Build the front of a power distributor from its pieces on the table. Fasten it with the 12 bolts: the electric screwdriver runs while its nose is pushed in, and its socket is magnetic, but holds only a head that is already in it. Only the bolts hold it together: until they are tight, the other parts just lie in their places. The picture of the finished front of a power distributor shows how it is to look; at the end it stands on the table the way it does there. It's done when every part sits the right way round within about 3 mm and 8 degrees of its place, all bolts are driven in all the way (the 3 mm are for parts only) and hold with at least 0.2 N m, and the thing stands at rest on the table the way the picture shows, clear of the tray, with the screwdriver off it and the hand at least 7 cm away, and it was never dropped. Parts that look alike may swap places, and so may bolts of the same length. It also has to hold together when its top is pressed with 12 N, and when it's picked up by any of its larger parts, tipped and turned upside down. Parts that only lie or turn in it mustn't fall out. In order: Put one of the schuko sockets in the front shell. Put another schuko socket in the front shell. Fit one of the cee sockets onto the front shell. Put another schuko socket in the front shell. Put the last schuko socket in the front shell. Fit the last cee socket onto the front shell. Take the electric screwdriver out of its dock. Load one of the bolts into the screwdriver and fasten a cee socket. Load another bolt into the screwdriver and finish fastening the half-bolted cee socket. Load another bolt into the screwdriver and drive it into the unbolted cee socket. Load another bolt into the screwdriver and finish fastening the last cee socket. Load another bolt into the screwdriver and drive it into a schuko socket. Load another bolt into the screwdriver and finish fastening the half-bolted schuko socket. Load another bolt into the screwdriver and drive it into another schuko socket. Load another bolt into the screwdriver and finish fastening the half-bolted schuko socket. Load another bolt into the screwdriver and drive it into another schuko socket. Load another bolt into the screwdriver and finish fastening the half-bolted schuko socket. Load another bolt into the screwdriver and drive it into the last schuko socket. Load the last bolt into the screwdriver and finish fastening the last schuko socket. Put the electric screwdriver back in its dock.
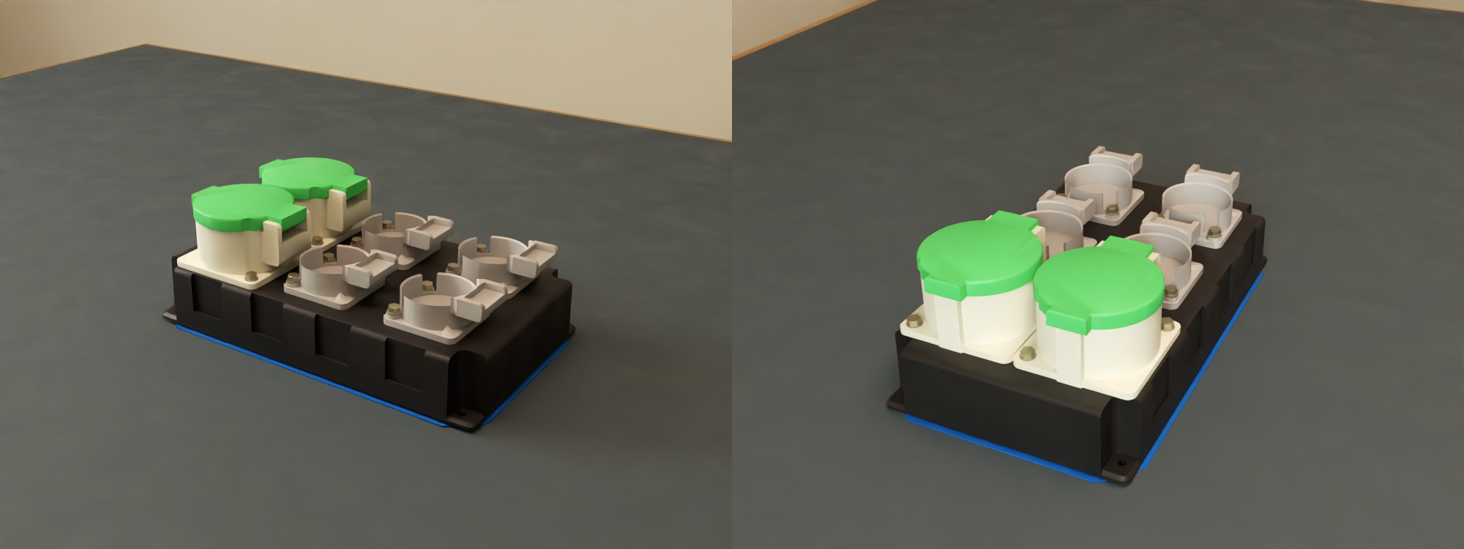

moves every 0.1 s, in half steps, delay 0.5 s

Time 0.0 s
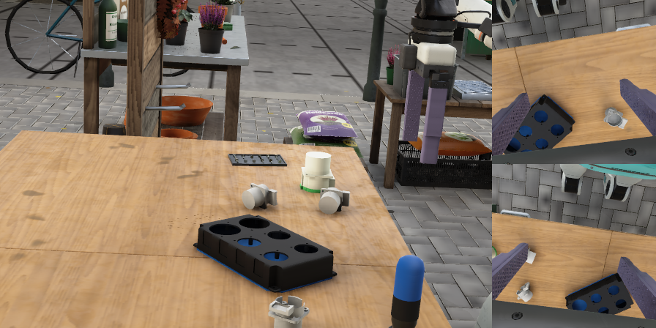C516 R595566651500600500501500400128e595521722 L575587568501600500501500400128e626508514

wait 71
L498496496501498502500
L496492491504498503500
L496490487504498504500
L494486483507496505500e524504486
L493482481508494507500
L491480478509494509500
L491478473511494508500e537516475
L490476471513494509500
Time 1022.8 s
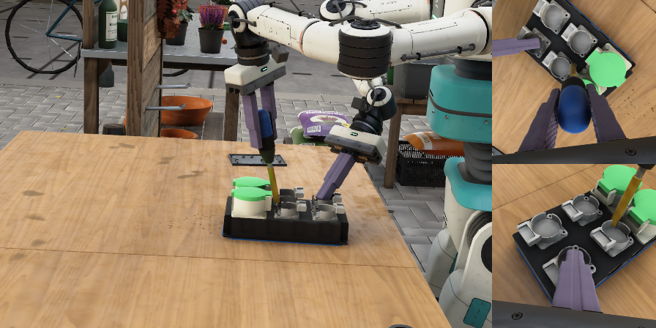C516 R548641662451570448428501569000e560554757 L516609656519597516434524429036e551550589

hold
L504494509
hold
hold
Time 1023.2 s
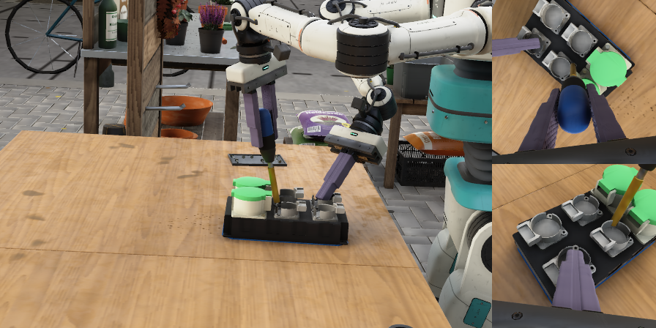C516 R548641662451570448428501569000e560554757 L516609657517598513434521428036e551549589

hold
hold
hold
hold
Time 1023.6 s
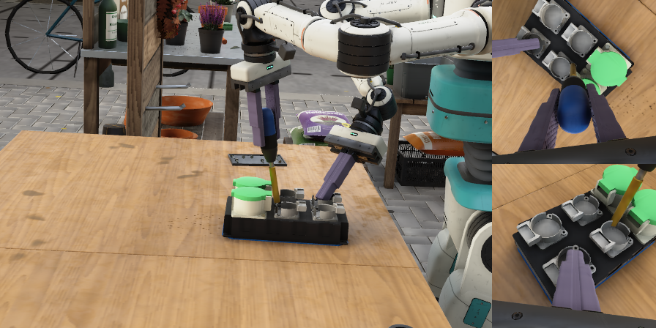C516 R548641662451570448428501569000e560554757 L517609657515598513433520428036e551549588

hold
hold
hold
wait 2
L507494510498502501500
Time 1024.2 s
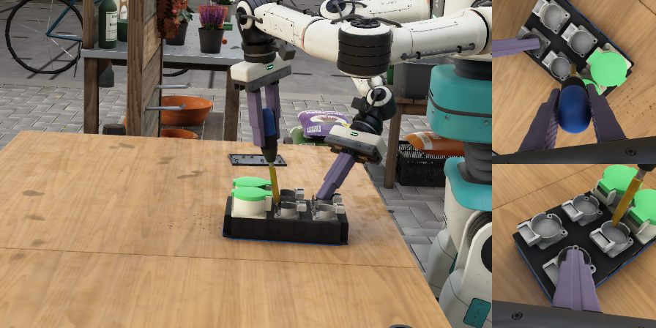C516 R548641662451570448428501569000e560554757 L517609657515598513433520428036e552549588

L512494512497502504500
L514494511496502506500
L516494510498502505500
L515496508498502505500
L515496508498502505500
hold
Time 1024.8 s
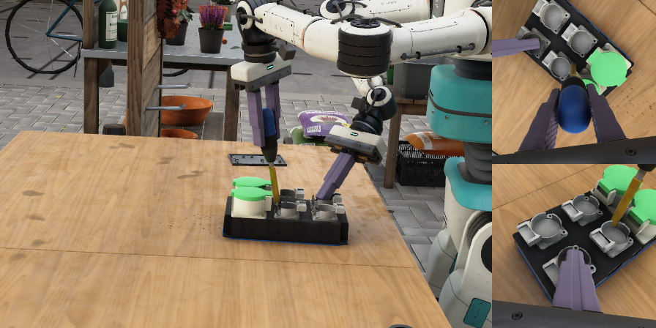C516 R548641662451570448428501569000e560554757 L517609657514598513433519428036e552549588

L504498503
hold
hold
L503498501504500496500
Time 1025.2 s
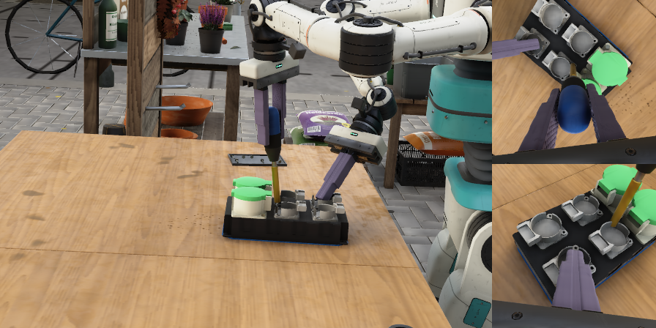C516 R548641662451570448428501569000e560554757 L520608658508599511432513428036e552549587

hold
hold
hold
hold
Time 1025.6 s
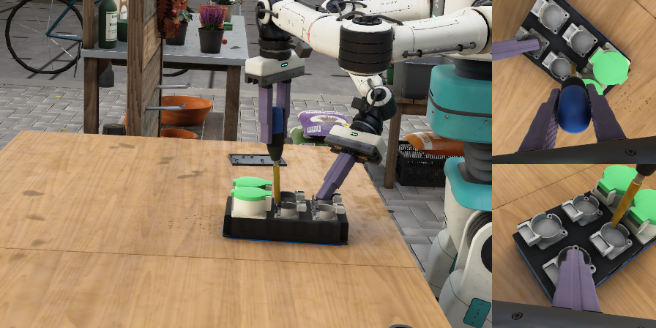C516 R548641662451570448428501569000e560554757 L521608659506600508431510428036e552548587

hold
hold
hold
hold
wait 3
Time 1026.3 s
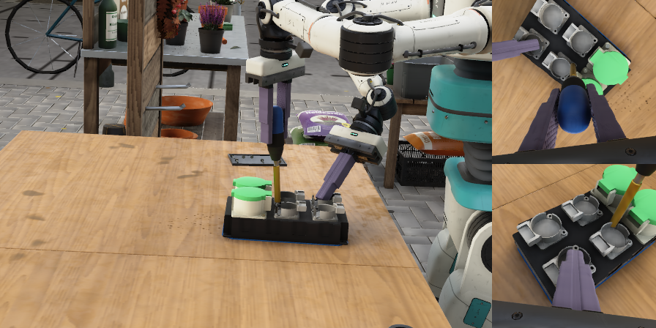C516 R548641662451570448428501569000e560554757 L521608659505600508431510428036e552548587

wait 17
L502498499506500495500
L503498496509498496500
L502498495513498498500
L503496492514498497500
L501496493514500497500
L500496496513500498500
